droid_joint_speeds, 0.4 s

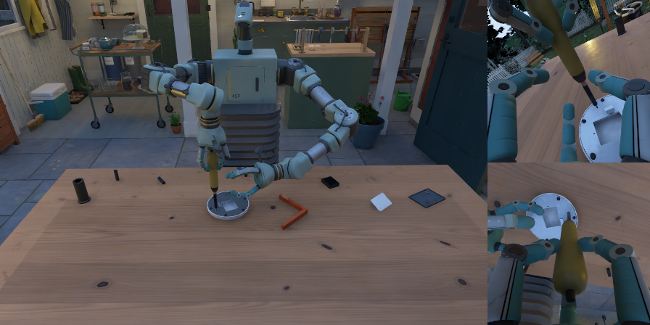R joints 104 20 -101 74 -110 108 -57, 578 -112 967, -2 -1 -100, -26 -97 1, 24, tips 0 -19 145, 18 11 145, -17 10 145. L joints 72 32 -104 90 -117 -28 -67, 571 -48 897, 34 -94 0, -94 -34 0, 58, tips 0 37 147, 32 -19 146, -32 -19 146. Torso joints 304. Base. Camera 1534 0 1545, -86 -1 -51, 0 100 -1

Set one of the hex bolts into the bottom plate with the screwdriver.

[-0.01, 0.00, 0.00, -0.01, 0.00, -0.01, 0.00, 0.94, 0.000, 0.000, 0.000, 0.000, 0.000, 0.000, 0.000, 0.000, 0.000, 0.00, 0.00, 0.00, 0.00, 0.00, 0.00, 0.00, 0.59, 0.000, 0.000, 0.000, 0.000, 0.000, 0.000, 0.000, 0.000, 0.000, 0.000, 0.000, 0.000, 0.000]
